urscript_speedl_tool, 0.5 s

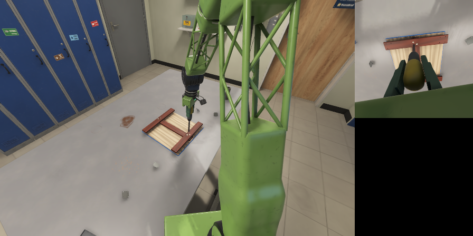R 74 542 632, 1 100 -1, -50 0 -87, 34. Base. Head -5 42. Camera 748, 0 67 74, 100 0 0

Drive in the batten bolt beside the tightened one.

speedl(in_tool([-0.014, 0.002, 0.013, 0.00, 0.00, 0.00]), a=5)
rq_move(201)
set_base([0.000, 0.000, 0.000])
set_head([0.00, 0.00])
